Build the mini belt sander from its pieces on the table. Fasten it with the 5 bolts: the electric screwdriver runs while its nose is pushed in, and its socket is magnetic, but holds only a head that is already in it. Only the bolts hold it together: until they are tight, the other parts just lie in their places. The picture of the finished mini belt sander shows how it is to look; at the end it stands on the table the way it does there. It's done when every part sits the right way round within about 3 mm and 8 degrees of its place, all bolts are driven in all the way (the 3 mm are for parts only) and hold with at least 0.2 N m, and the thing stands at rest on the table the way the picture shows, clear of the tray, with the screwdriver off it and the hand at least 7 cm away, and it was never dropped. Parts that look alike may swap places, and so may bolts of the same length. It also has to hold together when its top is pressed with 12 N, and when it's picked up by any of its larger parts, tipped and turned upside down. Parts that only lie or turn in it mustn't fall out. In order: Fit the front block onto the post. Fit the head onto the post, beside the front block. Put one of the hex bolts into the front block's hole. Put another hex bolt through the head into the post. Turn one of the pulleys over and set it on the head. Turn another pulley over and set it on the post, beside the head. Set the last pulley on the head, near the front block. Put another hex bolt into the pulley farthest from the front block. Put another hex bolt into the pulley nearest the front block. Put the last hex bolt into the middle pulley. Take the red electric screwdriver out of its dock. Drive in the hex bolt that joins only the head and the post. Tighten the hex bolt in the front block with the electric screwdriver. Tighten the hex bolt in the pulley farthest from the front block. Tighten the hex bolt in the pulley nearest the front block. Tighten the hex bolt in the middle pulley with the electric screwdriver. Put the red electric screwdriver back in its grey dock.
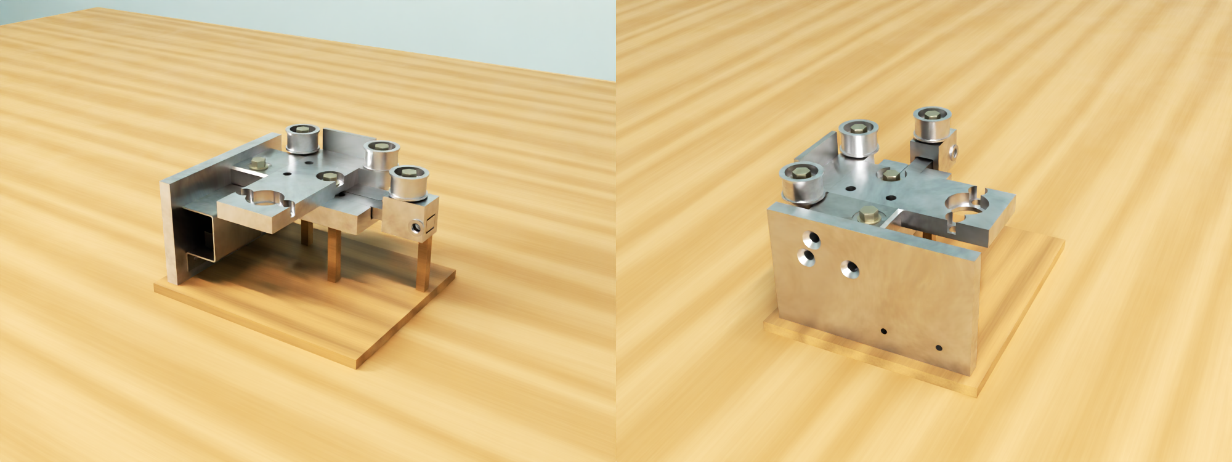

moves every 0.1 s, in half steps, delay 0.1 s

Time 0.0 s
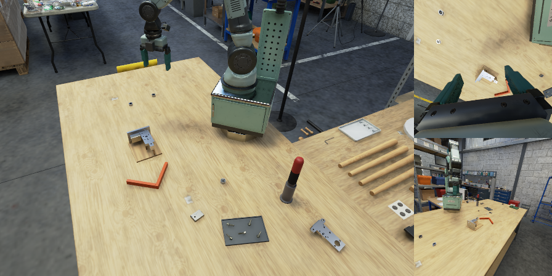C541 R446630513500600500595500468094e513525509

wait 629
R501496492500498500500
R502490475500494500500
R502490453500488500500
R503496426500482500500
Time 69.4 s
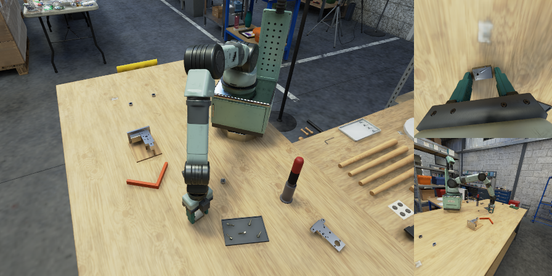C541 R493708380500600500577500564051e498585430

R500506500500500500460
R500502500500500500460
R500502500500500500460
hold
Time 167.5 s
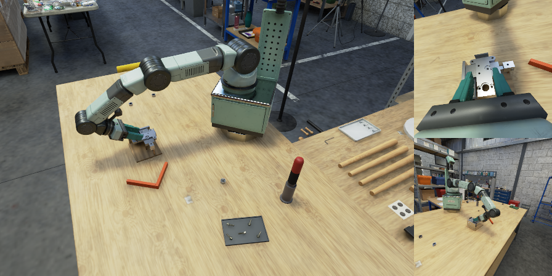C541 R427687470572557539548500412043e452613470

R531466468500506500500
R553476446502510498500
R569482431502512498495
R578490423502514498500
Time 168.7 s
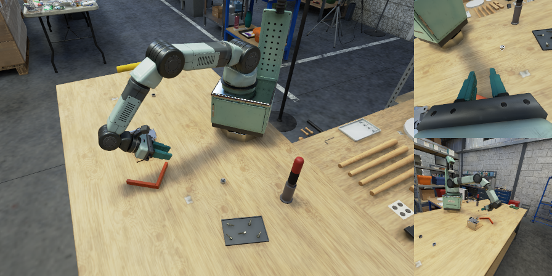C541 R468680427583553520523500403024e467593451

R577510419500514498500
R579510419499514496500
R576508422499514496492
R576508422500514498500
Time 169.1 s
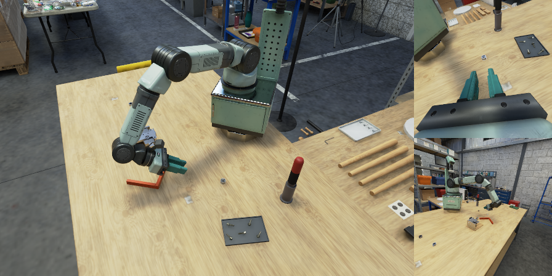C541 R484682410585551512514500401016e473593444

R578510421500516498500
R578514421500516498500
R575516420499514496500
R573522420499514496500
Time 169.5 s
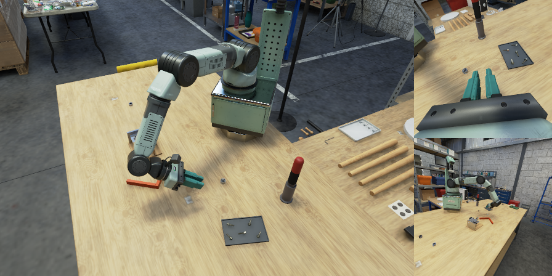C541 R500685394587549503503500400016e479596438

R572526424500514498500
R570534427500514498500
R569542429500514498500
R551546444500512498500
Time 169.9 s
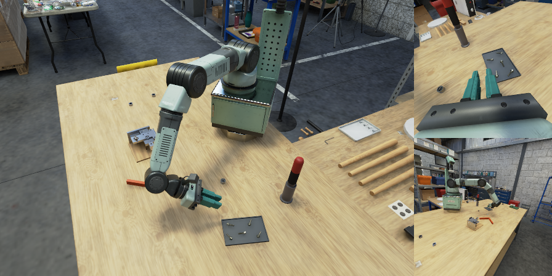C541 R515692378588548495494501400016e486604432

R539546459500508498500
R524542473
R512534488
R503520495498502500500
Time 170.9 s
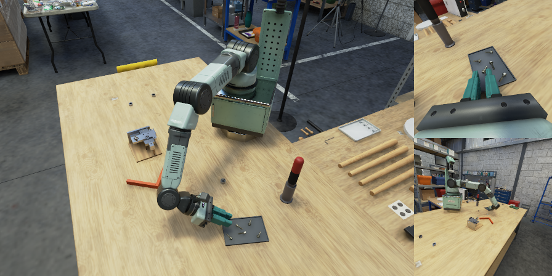C541 R521701371588547491490500401016e489614429

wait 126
R500486500
R502472500
R506472499500508500500
R512486498500518500500
R515496495500526500500
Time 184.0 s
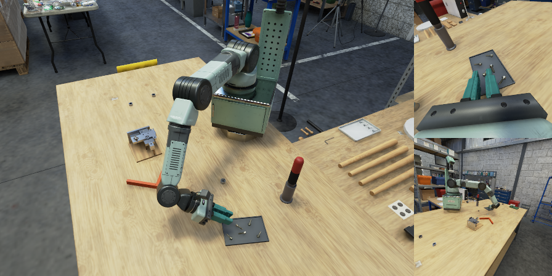C541 R522697371587547487486500401016e488607430

R517500495500530500500
R519504495500532500500
R520508497500532500500e488474512
R515510495500528500500
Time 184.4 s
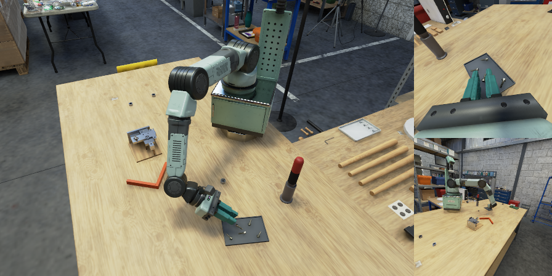C541 R526698370583547469465500406016e485601433

R511512496502524500500
R510514496502518500500
R506516499500510500500
R504512499
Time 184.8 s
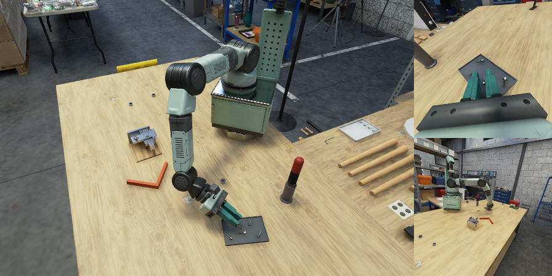C541 R528700369577547457451501413016e483601434

R502506500500502500500
hold
R500500500
hold
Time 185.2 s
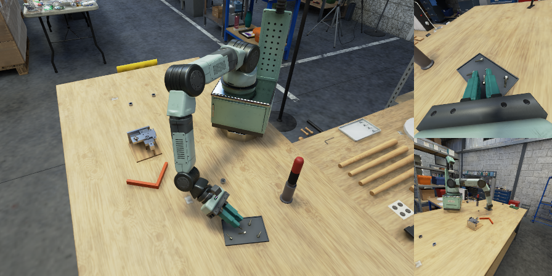C541 R528701369576547456450501414016e483602434

hold
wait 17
R500502500
R500506500
R500510500
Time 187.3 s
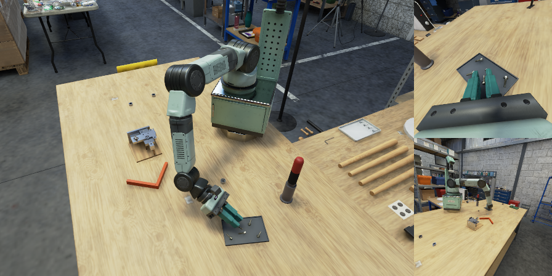C541 R528702369576547456450500414016e483602434

R500512500
R500512500
R500512502
R500510502
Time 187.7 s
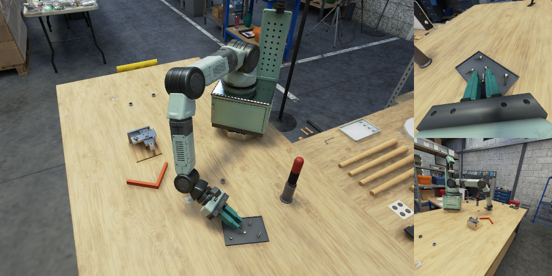C541 R528704369577547456450500414016e482605434

R500506500498500500484
R500504498
R500502500500500500500
R500500500
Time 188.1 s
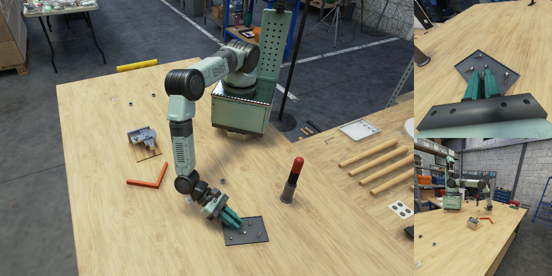C541 R528705369576547456450500414011e482606434

hold
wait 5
Re487504508
hold
hold
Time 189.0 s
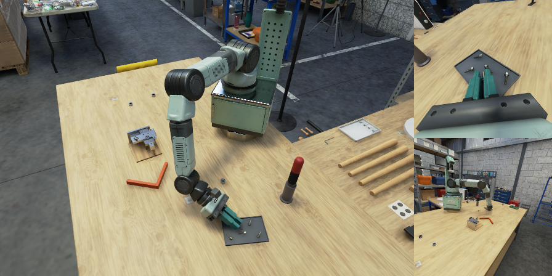C541 R528705369576547456450500414011e481606435

hold
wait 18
R500496500
R500482500
R498466502500500502500
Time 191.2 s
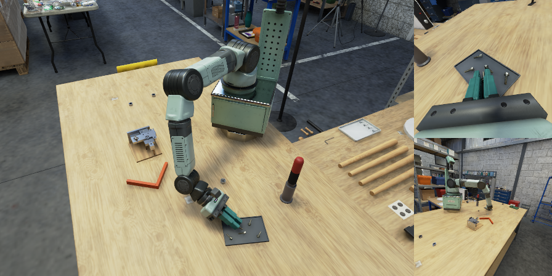C541 R528705370576547456450500413011e481605435

R487452508503500504500
R472446515505498507500
R448444527508496513500
R428446539509496519500
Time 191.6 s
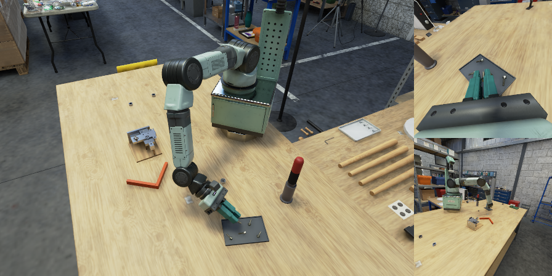C541 R524695372575551457450500413011e481592438

R415458549512496522500
R414468556514496524500
R413476560514496524500
R412480564514494524500
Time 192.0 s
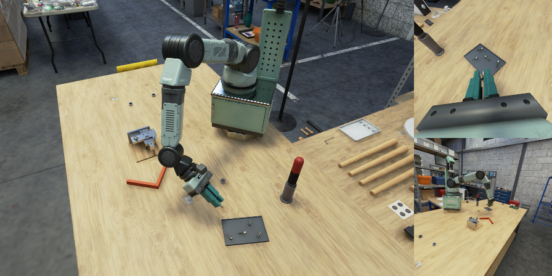C541 R507686383566566464452500412011e482576444

R412486566515494526500
R413488568513494528500
R413492570513496526500
R416494574515496526500
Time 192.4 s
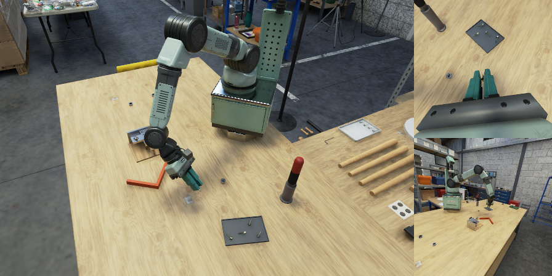C541 R489683397554580473455500410011e484567449

R416494578515496528500
R421496579513494528500
R421502583513494528500
R424506587513496528500
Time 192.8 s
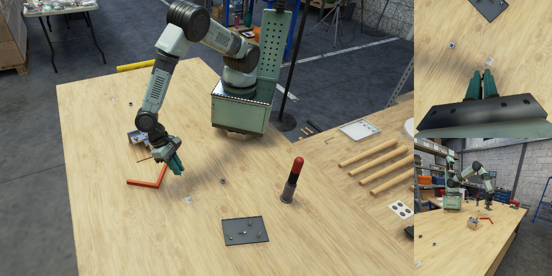C541 R472682413538591482458500409011e486561453

R428506586513496528500
R428506588513496528500
R430504589513496528500
R431502593513494530500
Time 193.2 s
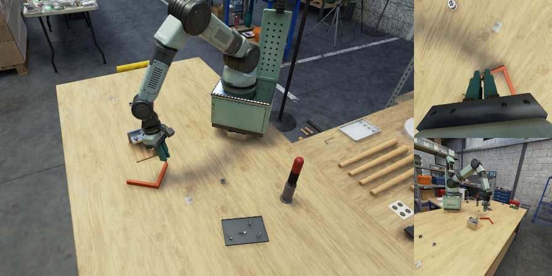C541 R457683431519598492461500408011e486557456

R433502595513494530500
R433502595511496530500
R435504595511496530500
R438504596511496530500
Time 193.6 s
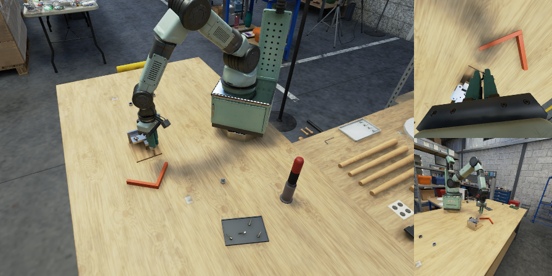C541 R443683451498600501464500407011e485555460

R444506595511496529500
R451508590511496527500
R459510578510496525500
R470512562508496521500
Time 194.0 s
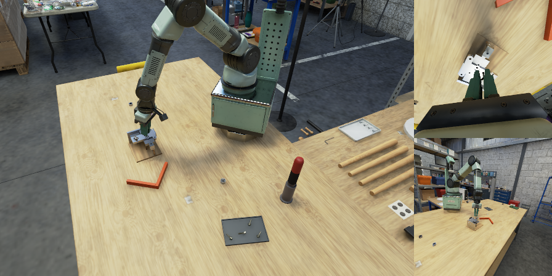C541 R432685471478597508467501406011e481555465

R481514542504498513500
R488512524503500508500
R495508509501500504500
hold
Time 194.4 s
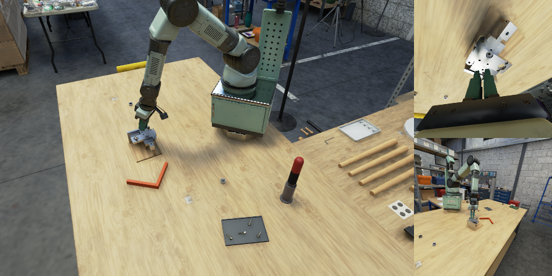C541 R428687479470595511468501405011e477556467

R500500502
hold
hold
hold
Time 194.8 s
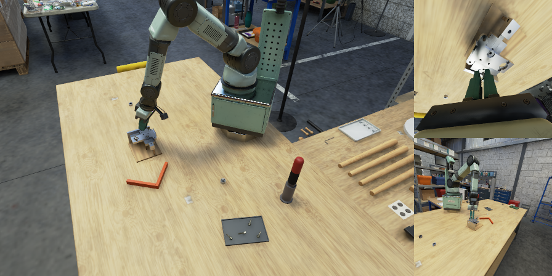C541 R428687479469595511468501405011e477556468

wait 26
R500502498
R500504498
R502508498
R502508498
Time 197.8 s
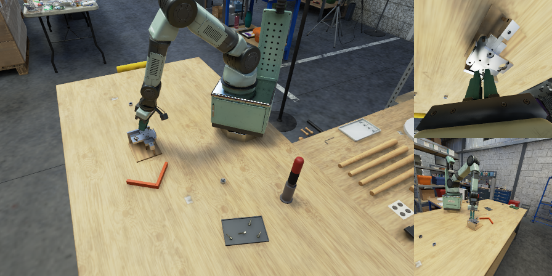C541 R428688479469595511468501405011e476557468

R500508500
R500506500
R500508500
R500510500
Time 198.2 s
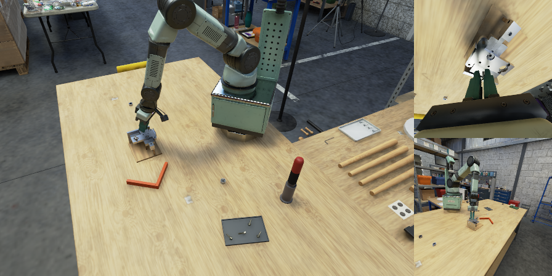C541 R428690479469595511468501405011e475558468

R500512500
R500508500
hold
hold
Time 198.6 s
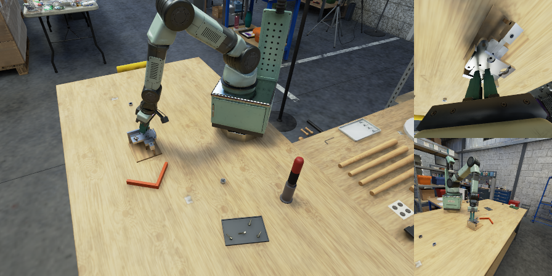C541 R428691479469595511468501405011e474559468

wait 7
R500500500500500500514
R500500500500500500506
hold
hold
hold
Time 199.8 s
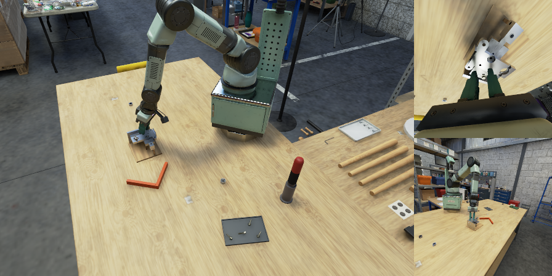C541 R428691479469595511468501405017e474559468

hold
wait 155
R500490500
R500476498
R509468480500494500500
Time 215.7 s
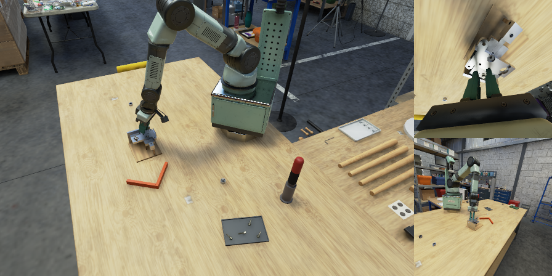C541 R428689479469595511468501405017e476558468

R522470453500484498500
R538476428499476494500
R550484414499470492500
R557490407499468492500
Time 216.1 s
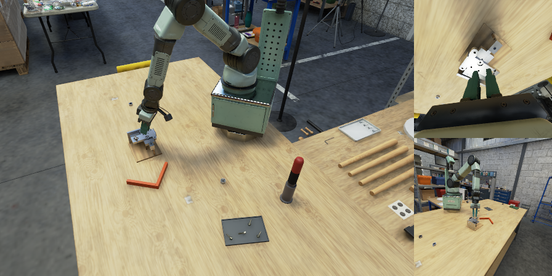C541 R435684465471596506483501401017e485553463

R560494404499466492500
R563498406499466492500
R563498408499468494500
R567500409501468494500
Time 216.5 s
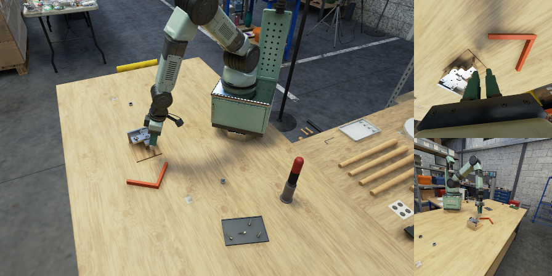C541 R448683445475597499507500400017e494552456

R574502412501468492500
R580504413501468492500
R580504415501468494500
R580504415503468493500
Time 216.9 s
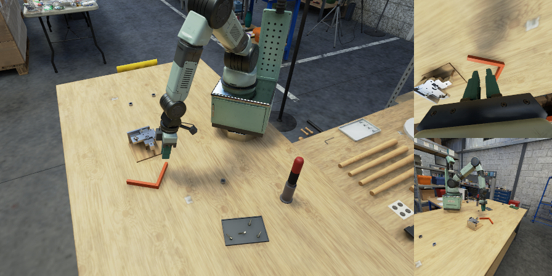C541 R464684427481598494530500405017e504552448

R582502414503468493500
R585504416503468493500
R584508422503470493500
R584510426503470493500
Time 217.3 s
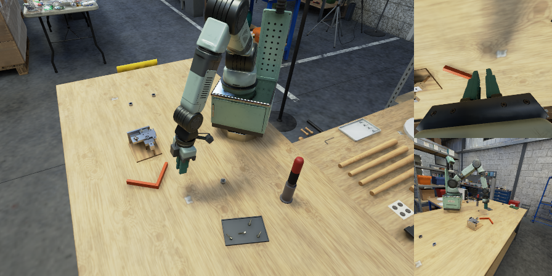C541 R481685409487599493551501414017e515555442

R586510426503470493500
R587510430503470493500
R590510433503470495500
R592516437503470495500
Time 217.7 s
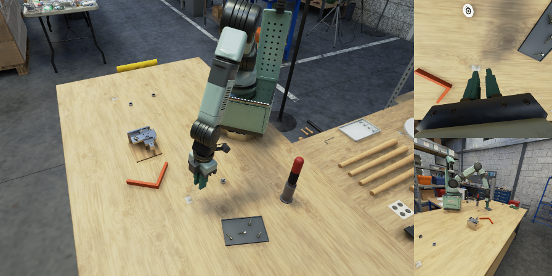C541 R499687394493600494568500427017e525559436

R594522437505470495500
R595526441505470495500
R592526445505470495500
R592530447503470495500
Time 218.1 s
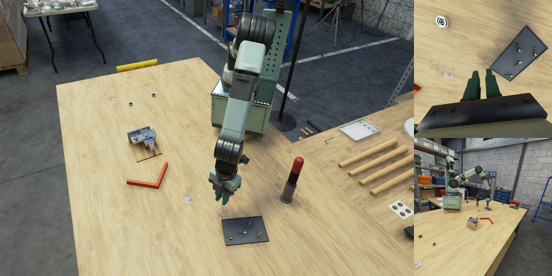C541 R518692382497600496582500443017e534567430

R593536451504472497500
R579540462504476497500
R564542472504482497500
R540540483502488498500
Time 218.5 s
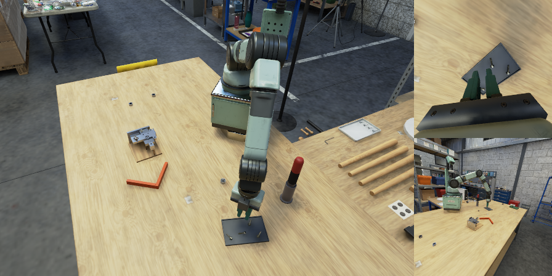C541 R535700373499600499591500459017e541577425

R523534492
R505522495500498500500
hold
hold
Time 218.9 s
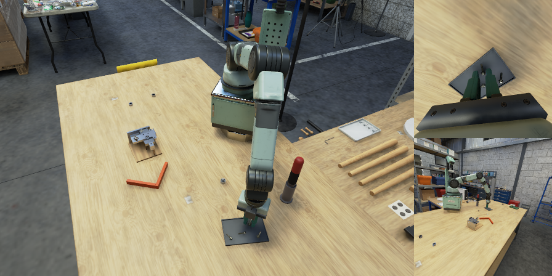C541 R538705372500600500592500462017e543582423

hold
hold
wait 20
R500504502500494500500
R500510502500488500500
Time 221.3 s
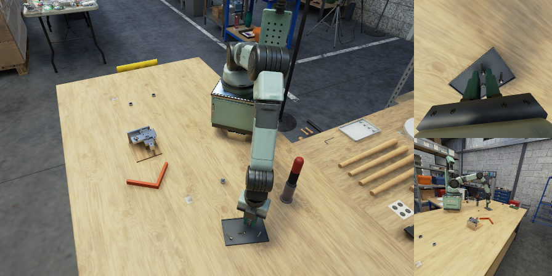C541 R538705372500600500593500463017e542582423

R498512502500490500500
R498512500
R500512500
R500510500
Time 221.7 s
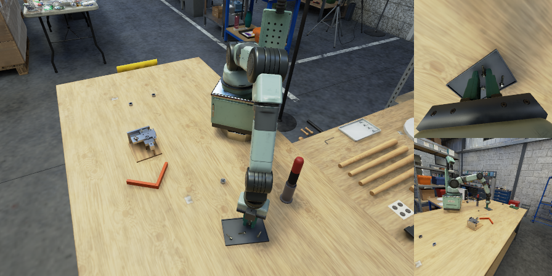C541 R538707372500600500594500467017e542584422

R500508500
R500504498500500500483
hold
R500500500
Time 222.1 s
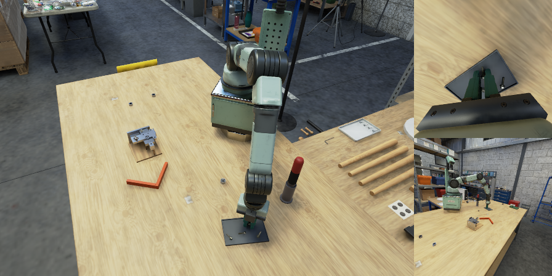C541 R538708372500600500594500467011e542585422

hold
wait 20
R500496500
R500484500
R497470505
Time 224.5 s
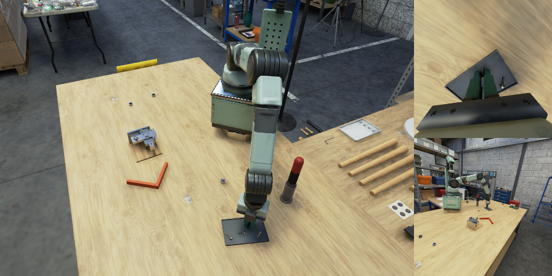C541 R538707372500600500594500467010e542584422

R490462522
R480464546
R470474570500502500500
R463488588
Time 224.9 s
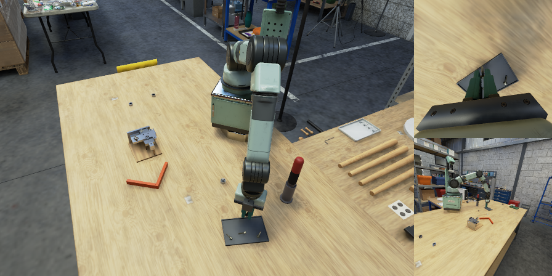C541 R534700381500600499594500467010e539574426

R462500598500504502500
R469508599
R474518592
R477524579502502502500
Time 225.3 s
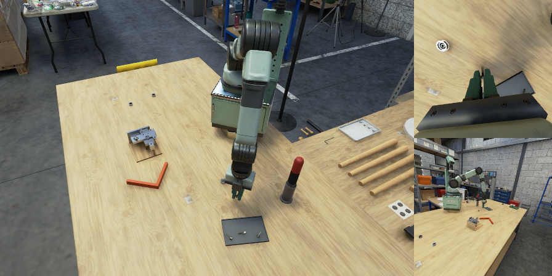C541 R527702401499600499594501465010e533567430

R483530554
R491530530500502500500
R497526515
R501518504
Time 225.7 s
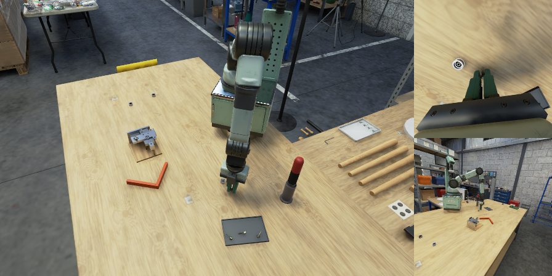C541 R525708409499600500593501464010e530570428

R500512500
R500506498500500500514
R500502500500500500506
hold
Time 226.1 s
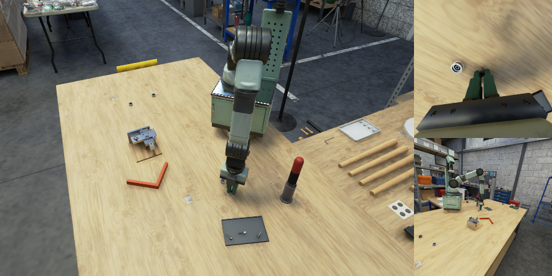C541 R525709409499600500593501464013e530571428

hold
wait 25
R500500500504500499500
R500498500510500496500
R500496500517502493500
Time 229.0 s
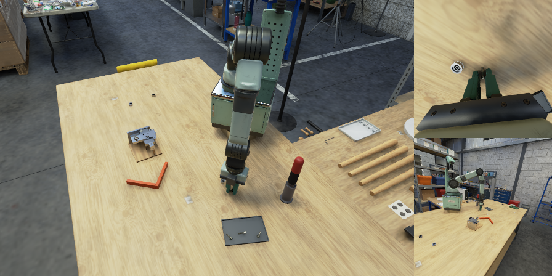C541 R525709409499600502593502464016e530571427

R500494500525504490500
R502494502530504487500
R502494502534502486500
R500494502536502486500
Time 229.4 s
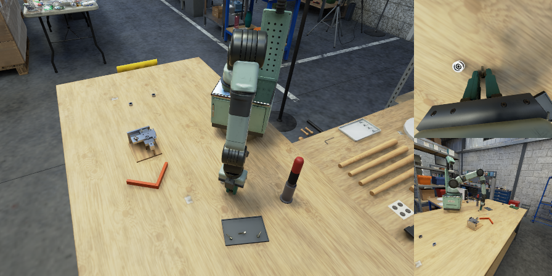C541 R526708409507598519592501462016e526575426

R500494502536504486500
R500494502536504484500
R502496502536504484500
R502496502534504484500
